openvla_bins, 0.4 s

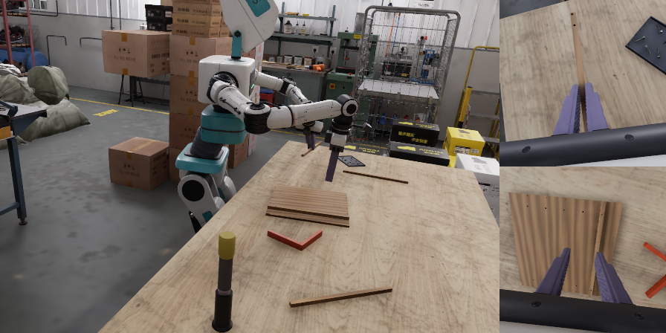R 285 30 1475, -13 89 44, -24 40 -88, 43. L 316 -101 2122, 18 66 73, 89 20 -41, 10. Base. Camera 678, 7 -94 -35

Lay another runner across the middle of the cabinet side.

143 106 170 168 144 162 80 134 102 98 89 122 125 0 128 128 128
